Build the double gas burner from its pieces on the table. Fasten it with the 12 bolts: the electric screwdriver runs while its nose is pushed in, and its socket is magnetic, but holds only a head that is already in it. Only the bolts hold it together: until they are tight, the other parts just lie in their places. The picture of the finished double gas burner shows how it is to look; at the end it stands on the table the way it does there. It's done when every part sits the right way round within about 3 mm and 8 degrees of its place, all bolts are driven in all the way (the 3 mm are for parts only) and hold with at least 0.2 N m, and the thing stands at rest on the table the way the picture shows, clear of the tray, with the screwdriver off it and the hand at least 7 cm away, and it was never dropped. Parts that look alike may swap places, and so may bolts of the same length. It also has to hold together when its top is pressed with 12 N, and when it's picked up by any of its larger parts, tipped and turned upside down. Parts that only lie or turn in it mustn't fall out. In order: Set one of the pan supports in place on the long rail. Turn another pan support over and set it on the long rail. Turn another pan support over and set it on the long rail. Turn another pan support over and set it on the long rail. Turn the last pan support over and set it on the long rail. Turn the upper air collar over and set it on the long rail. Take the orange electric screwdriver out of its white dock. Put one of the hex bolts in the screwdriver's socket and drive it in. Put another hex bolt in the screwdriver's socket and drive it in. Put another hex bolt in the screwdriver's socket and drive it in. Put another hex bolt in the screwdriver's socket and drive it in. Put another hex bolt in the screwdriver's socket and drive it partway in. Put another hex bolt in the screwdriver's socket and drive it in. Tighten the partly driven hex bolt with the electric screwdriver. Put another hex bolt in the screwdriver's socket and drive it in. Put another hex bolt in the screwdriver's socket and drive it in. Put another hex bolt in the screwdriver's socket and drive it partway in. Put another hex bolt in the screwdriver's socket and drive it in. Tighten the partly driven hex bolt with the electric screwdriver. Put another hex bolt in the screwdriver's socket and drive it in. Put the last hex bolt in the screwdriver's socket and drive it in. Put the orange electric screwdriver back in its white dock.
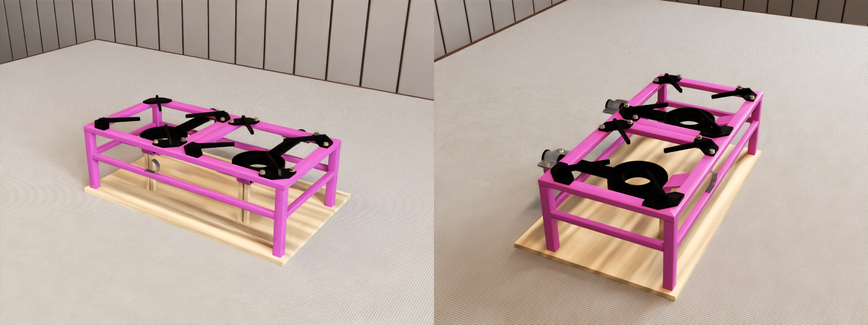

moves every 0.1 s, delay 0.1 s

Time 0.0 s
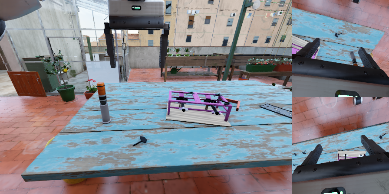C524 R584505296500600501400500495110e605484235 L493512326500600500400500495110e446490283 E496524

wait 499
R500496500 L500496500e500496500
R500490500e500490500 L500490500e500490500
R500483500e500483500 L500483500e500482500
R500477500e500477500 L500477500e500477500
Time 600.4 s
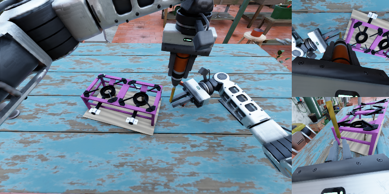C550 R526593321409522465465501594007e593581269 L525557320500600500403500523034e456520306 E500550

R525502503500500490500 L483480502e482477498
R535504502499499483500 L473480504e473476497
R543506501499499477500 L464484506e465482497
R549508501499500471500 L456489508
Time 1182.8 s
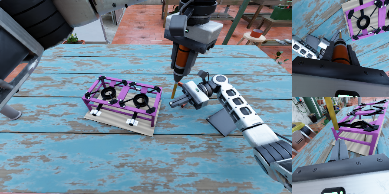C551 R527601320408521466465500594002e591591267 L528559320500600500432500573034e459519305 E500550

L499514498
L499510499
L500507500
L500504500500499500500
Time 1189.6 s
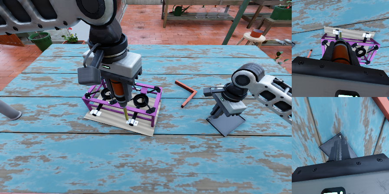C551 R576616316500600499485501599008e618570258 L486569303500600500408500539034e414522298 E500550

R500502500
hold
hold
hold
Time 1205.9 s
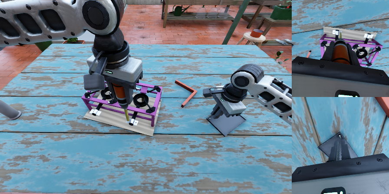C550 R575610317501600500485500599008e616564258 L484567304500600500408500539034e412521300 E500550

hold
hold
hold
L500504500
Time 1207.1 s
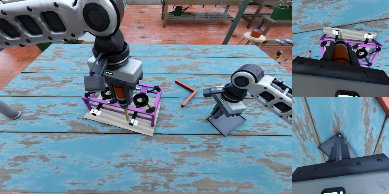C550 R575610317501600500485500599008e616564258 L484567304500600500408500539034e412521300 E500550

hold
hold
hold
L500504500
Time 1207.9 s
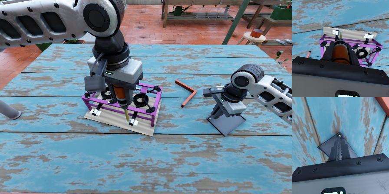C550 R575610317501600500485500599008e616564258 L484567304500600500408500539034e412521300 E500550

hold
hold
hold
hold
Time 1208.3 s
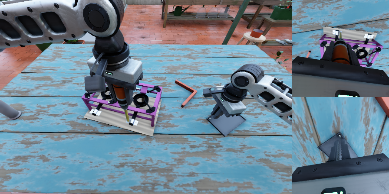C550 R575610317501600500485500599008e616564258 L484567304500600500408500538034e412521300 E500550

hold
hold
hold
hold
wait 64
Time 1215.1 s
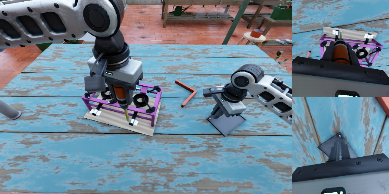C550 R575610317501600500485500599008e616564258 L484567304500600500408500539034e412521300 E500550

hold
hold
hold
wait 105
R500500500500500500504
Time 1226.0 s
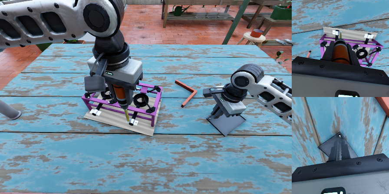C550 R575610317501600500485500599008e616564258 L484567304500600500408500539034e412521300 E500550

R499502500 L500502500
R497504500500499500500 L500499500
R496507500 L500496501
R495509500500498500500 L500493500
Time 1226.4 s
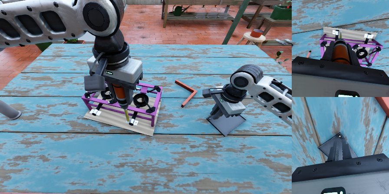C550 R574611317501600500485500599012e616565258 L484567304500600500408500539034e412521300 E500550

R496509500 L500487501
R498507500 L501481501
R500505500 L501483501
R500504500 L501487501
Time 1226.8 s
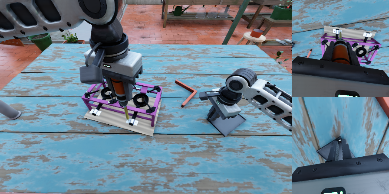C550 R573614316501600500483500599012e615566258 L484562305501600500408501539034e413519299 E500550

L500492501
R500501500500500500496
L500499500
hold
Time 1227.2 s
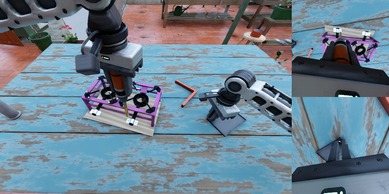C550 R573615316501600500483500599006e614567258 L484559305500600500408500539034e413517299 E500550

hold
L500499500
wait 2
Re494509496 Le503516504
hold
R500501499
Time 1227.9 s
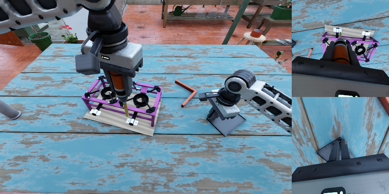C550 R573615317501600500483500599007e614568258 L484559305500600500408500539034e414520300 E500550

hold
hold
R501500499
R502499499
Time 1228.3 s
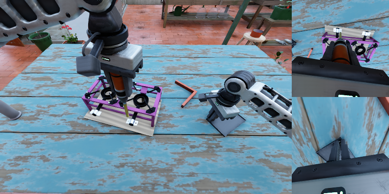C551 R575622316501600500483500599007e615575257 L486565304500600500408500539034e416528300 E500550

R504499497
R506499494
R506500494
R505501496
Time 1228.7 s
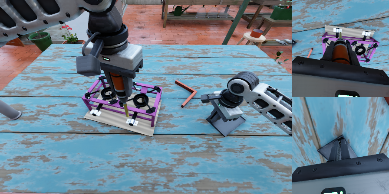C551 R577621314501600500483500599007e616574255 L486565304500600500408500539034e416528300 E500550

hold
R501500499500500500507
hold
hold
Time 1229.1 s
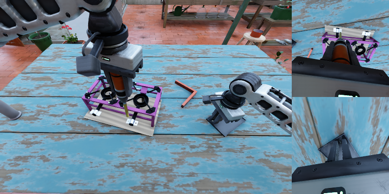C551 R578622313501600500483500599014e617573254 L486565304500600500408500539034e416528300 E500550

hold
hold
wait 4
Re494510498
hold
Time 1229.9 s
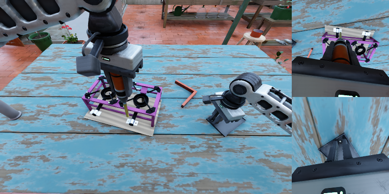C551 R578622313501600500483500599014e617573254 L486565304500600500408500539034e416528300 E500550

hold
hold
R500499500
R500497500
R502494501
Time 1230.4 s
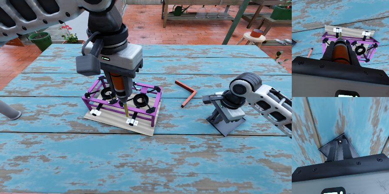C551 R578621313501600500483501599014e616576253 L486565304500600500408500539034e416528300 E500550

R504491501
R504491501
R504493500
R503496500
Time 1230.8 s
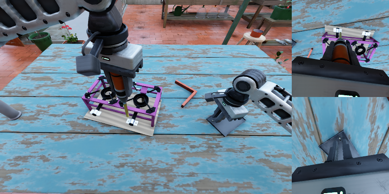C551 R579618313501600500483500599014e617574253 L486565304500600500408500539034e416528300 E500550

R501498500
hold
hold
hold
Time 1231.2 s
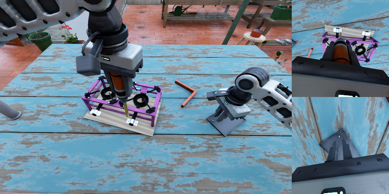C551 R579617314501600500483500599014e617574253 L486565304500600500408500539034e416528300 E500550

Re497504499
hold
hold
hold
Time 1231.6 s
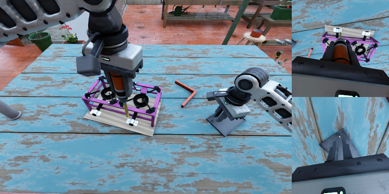C551 R579617313501600500483501599014e616575253 L486565304500600500408500539034e416528300 E500550

hold
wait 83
R500501500500500500495
R500503500500501500500
R500506500
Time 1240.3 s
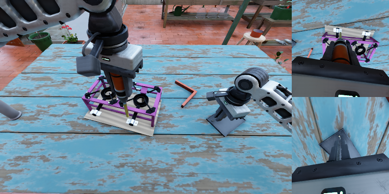C551 R579618314501600500483500599007e616575253 L486565304500600500408500539034e416528300 E500550

R500509500500501500500
R500510500500501500500
R500509500
R500506499
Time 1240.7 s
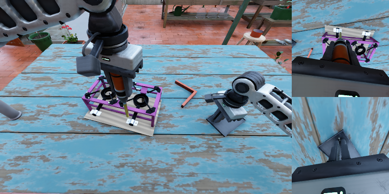C551 R579621314501600500485501599007e616576253 L486565304500600500408500539034e416528300 E500550

R500504499
R500503500
hold
R500501500500500500493
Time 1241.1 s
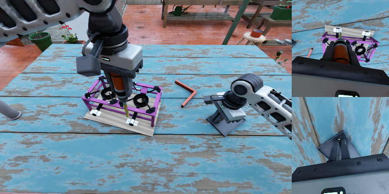C551 R580623314501600500485501599007e616577252 L486565304500600500408500539034e416528300 E500550

hold
hold
hold
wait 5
Re493510498
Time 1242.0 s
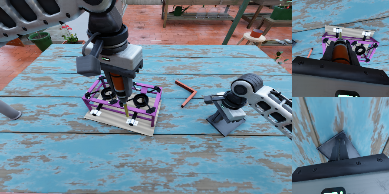C551 R580623314501600500485500599002e616577252 L486565304500600500408500539034e416528300 E500550

hold
hold
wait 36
R499500500 L501498500
R499497500500500501500 L504494502e504492501
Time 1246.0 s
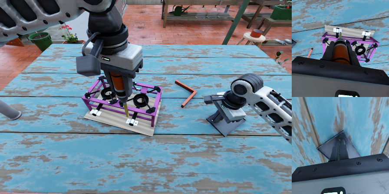C551 R580623314501600500485500599002e614579252 L486565304500600500408500539034e416528300 E500550

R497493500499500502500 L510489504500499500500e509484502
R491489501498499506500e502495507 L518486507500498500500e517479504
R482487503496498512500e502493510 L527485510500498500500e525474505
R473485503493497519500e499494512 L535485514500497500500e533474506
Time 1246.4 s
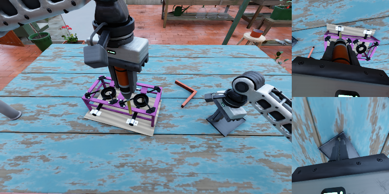C551 R577620314497600498484501599002e614578253 L490562306500600500407500537034e420522301 E500550

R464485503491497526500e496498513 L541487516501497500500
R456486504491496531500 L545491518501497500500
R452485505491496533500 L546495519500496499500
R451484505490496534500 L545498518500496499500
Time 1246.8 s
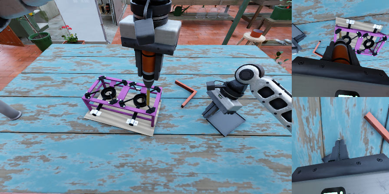C551 R563614315463592486478506597002e612578258 L507557313500600500406500533034e437515304 E500550

R452483506491496535500 L541500516501497500500
R453483506492497535500 L532503512501498500500
R456483505492497533500 L521504508
R462485504493498529500 L511504504500499499500
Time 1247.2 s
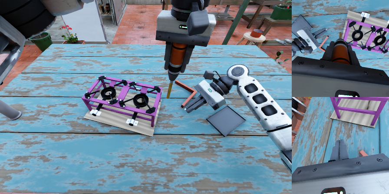C551 R542607318424559472469505595002e600586264 L524557319500600500404500529034e455514304 E500550

R470488504495499524500 L505503502
R480492503497500517500
R488495503498500511500
R494498502
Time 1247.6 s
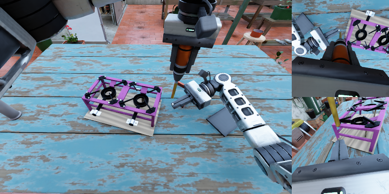C551 R529602319410526466465501594002e590592266 L527559321500600500404501528034e458516304 E500550

hold
R500500500500500500500
R500500499
hold
hold
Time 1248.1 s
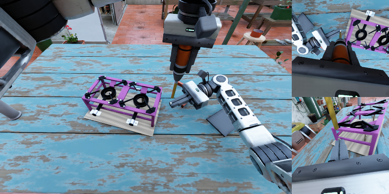C551 R527601320408521466465500594002e588592267 L527558321500600500404501528034e458516304 E500550

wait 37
L500504499
L499512498
L499515499
L499513499
